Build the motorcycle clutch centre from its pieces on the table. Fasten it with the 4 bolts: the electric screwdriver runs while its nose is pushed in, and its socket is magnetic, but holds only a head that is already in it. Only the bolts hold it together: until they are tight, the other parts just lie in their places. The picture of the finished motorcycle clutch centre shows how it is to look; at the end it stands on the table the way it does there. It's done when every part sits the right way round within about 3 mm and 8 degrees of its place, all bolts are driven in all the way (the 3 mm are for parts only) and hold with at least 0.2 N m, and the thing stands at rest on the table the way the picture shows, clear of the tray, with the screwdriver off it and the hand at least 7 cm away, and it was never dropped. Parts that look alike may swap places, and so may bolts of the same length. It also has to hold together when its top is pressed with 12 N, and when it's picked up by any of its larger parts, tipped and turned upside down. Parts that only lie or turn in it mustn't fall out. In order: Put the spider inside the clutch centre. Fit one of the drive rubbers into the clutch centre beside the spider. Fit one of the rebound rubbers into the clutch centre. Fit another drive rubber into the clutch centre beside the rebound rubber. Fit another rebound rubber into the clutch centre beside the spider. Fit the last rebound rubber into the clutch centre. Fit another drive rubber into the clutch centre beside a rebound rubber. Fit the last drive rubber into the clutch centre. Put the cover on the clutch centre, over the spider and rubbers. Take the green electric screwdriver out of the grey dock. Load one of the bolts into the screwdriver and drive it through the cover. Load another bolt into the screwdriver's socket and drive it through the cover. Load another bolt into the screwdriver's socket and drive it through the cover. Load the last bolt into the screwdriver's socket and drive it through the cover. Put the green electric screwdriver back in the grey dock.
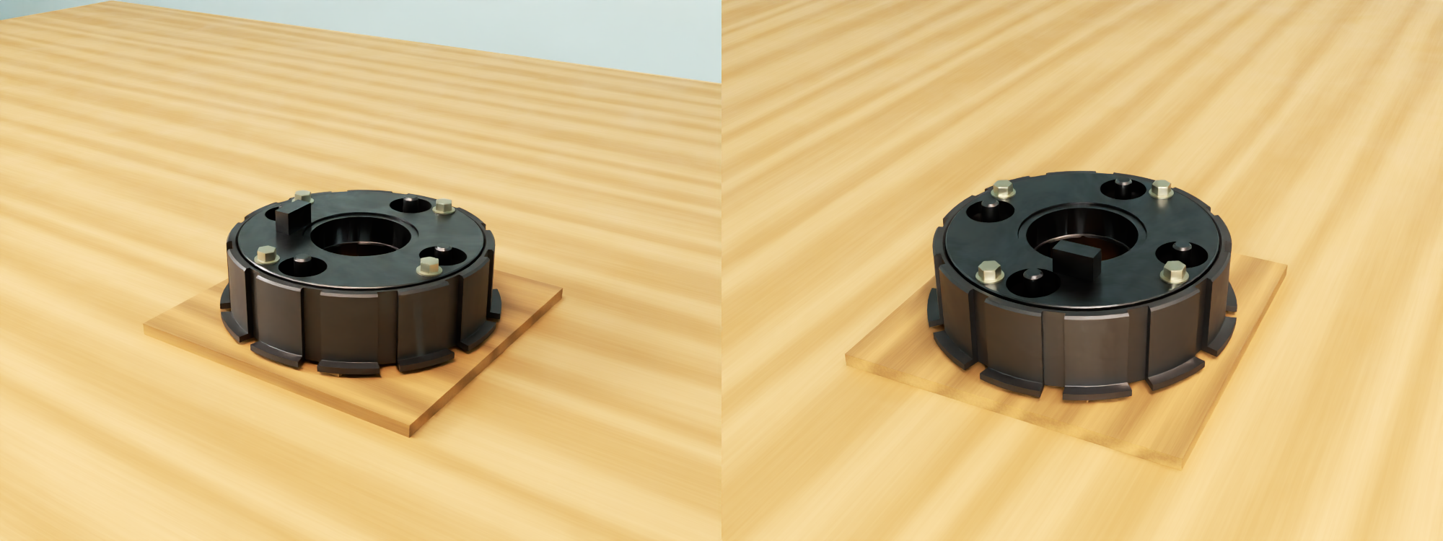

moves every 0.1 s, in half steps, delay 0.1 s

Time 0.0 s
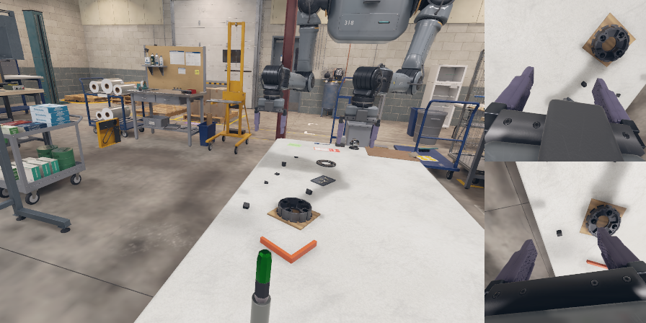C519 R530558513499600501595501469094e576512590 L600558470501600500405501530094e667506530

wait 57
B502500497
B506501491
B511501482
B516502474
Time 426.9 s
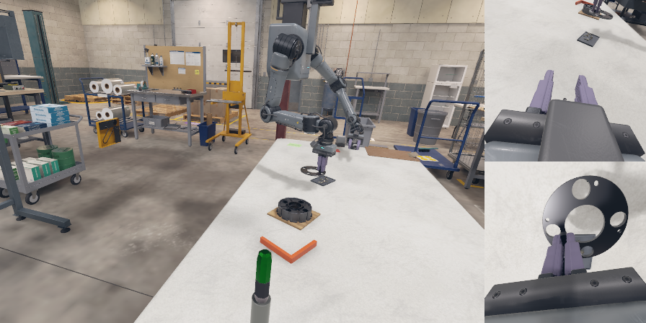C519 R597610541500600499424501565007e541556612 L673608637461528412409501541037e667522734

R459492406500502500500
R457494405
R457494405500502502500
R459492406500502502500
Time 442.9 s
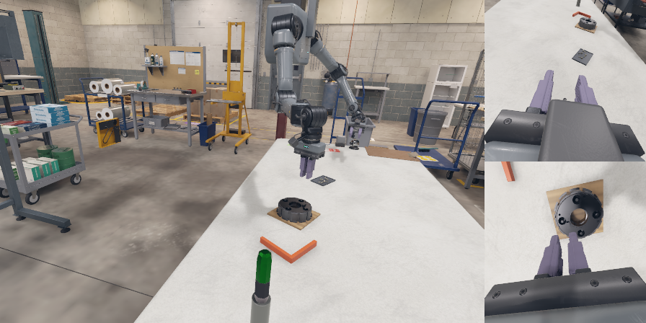C519 R560588468500600500427500568014e551534559 L667588628461528412409501541037e662502727

B492451499
B491445500
B491440500
B491437499
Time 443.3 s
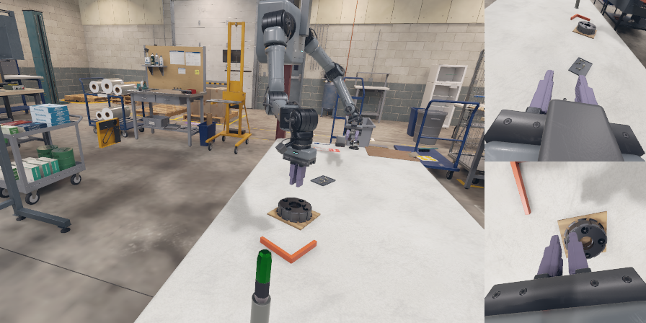C519 R547588450500600500427500569014e539534541 L655588609461528412409501541037e651502710

B490434499
B490432500
B490431500
B490431499
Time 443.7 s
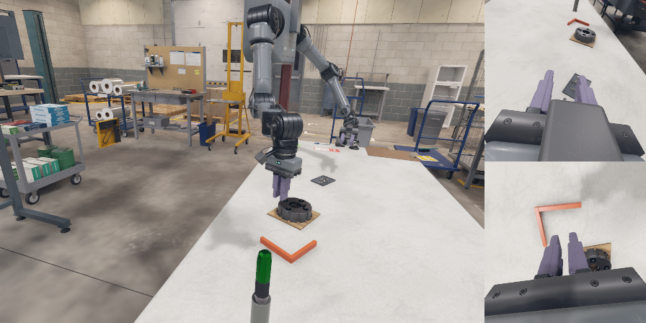C519 R531588425500600500427500569014e522534517 L638588584461528412409501541037e635502685

B490433499
B490435500
B491438500
R500500500 B491442500
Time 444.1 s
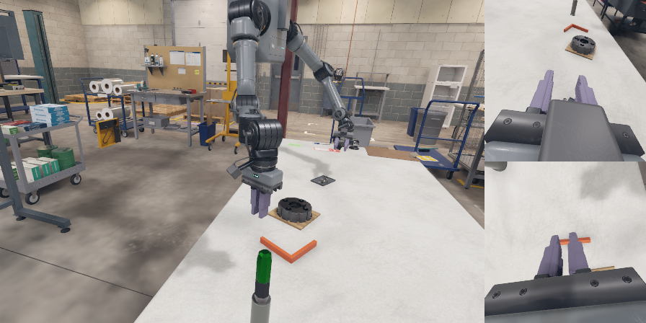C519 R512588397500600500427500569014e502534486 L620588556461528413409501541037e614502654

B492448499
B493454499
B494460500
B495467500
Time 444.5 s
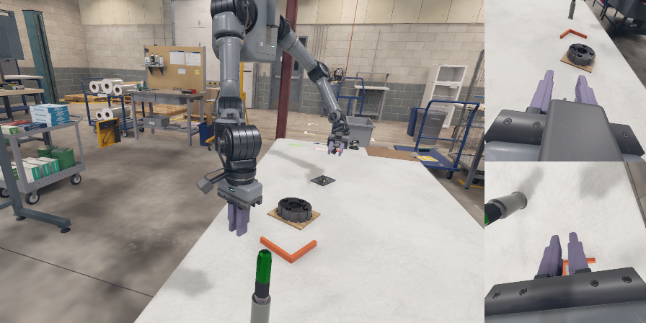C519 R501588381500600500428500569014e492534472 L609588540460528413409501541037e605502640

B497475500
B498484500
B499492500
hold
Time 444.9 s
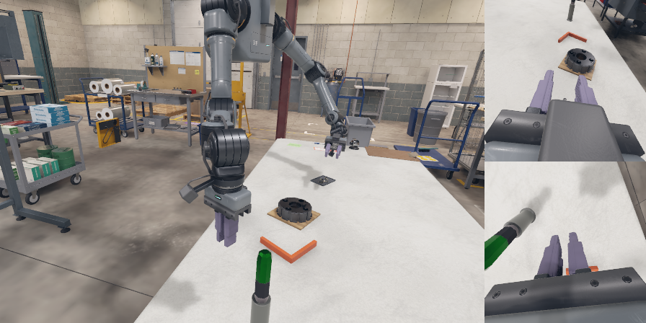C519 R496588372500600500428500569014e486534462 L604588532460528413409501541037e599502630

hold
hold
hold
hold
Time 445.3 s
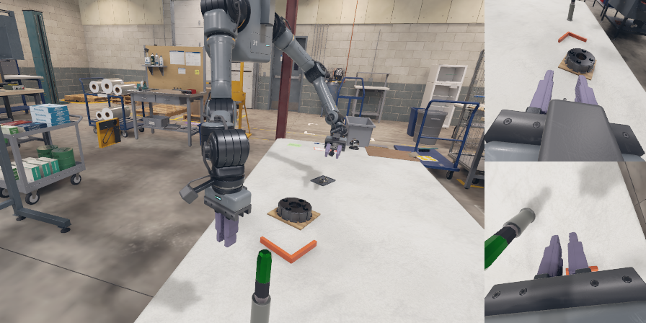C519 R496588373500600500428500569014e486534462 L604588532460528413409501541037e598502630

hold
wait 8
R502494499
R503484495500502500540
R509466490500506500540
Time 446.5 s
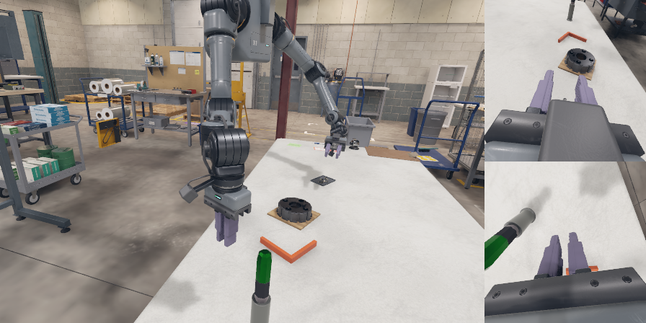C519 R496587372500600500428500569014e486534461 L604588532460528413409501541037e598502630

R514450485500508500540
R520434478500510500540
R525422473500512500540
R531422466500516500540
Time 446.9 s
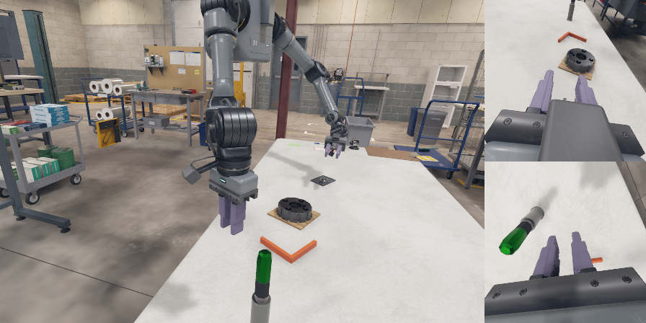C519 R499575369500600499432500574030e488532458 L604588532460528413409501541037e598502630

R534428459500518500529
R540448454500520500500
R542468452500522502500
R539490458500520502500
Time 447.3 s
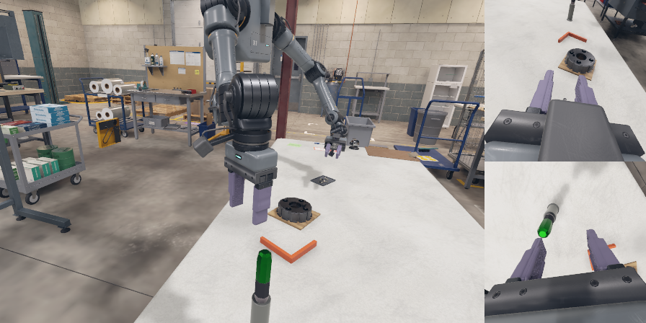C519 R508561358499600499446500584066e493525445 L604588532460528413409501541037e598502630

R531510464498518500500
R523526475498514500500
R516534483500508500500
R508532492
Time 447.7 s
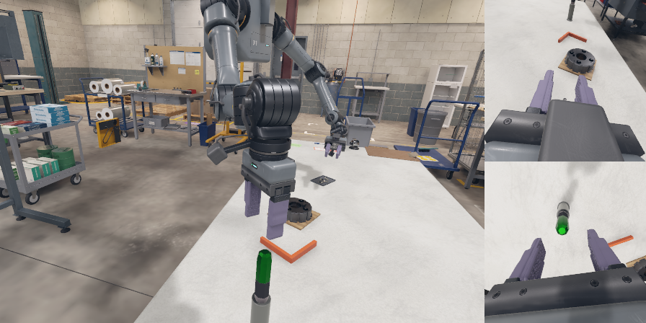C519 R513564352499600499454500589066e493522440 L604588532460528413409501541037e598502630

R503526497
R500520500
R500514500
hold
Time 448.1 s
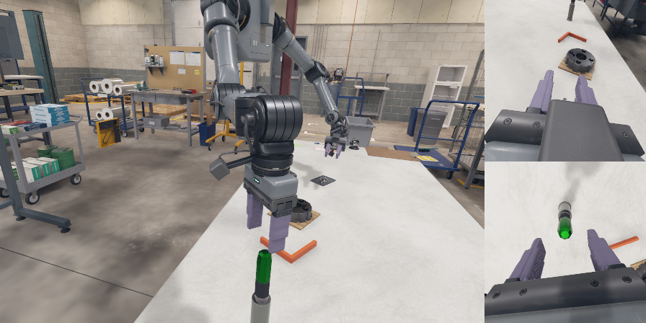C519 R514570351499600499455500589066e493521439 L604588532460528413409501541037e598502630

R500502500
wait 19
R500502500
R502506500500498500478
R502514500500492500500
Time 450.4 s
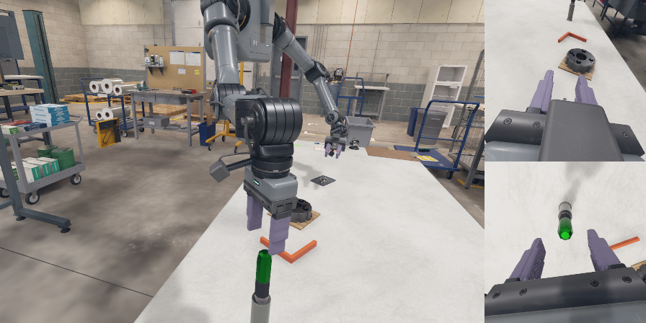C519 R514571351499600499455501589066e493521439 L604588532460528413409501541037e598502630

R502522500500490498500
R502532500500488498500
R502540500500488500500
R502546500498492500500
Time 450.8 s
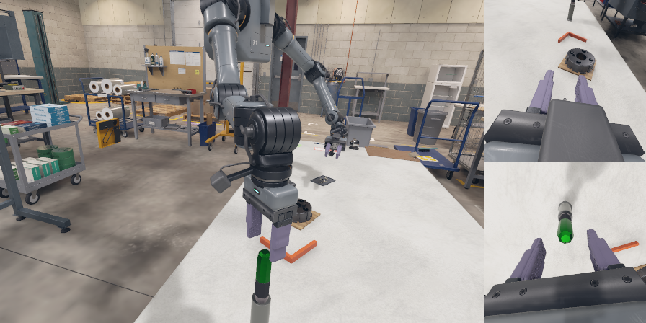C519 R515575352500600499449500586058e493521439 L604588532460528413409501541037e598502630

R502552500498494500500
R501552502
R500546500500500500500
R500540500
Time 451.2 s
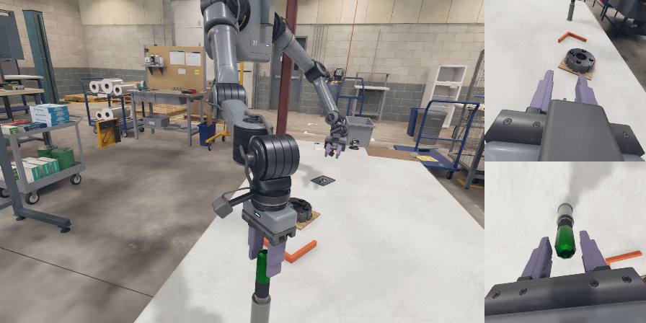C519 R515587352500600499444501583044e492520438 L604588532460528413409501541037e598502630

R500534500
R500526500
R500516500
R500508500
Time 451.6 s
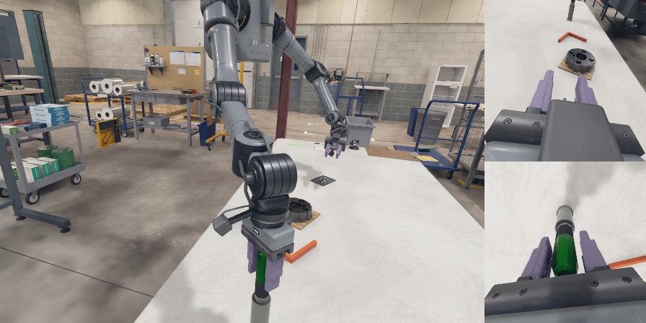C519 R515594352500600499445501583044e492519437 L604588532460528413409501541037e598502630

R500506500
hold
hold
hold
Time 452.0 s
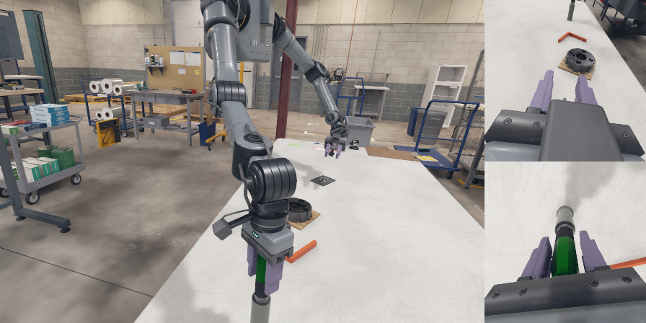C519 R515595352500600499445501583044e492519436 L604588532460528413409501541037e598502630

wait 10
R498500500500500500460
R498500500500500500460
R500500500500500500460
R500500500500500500460
hold
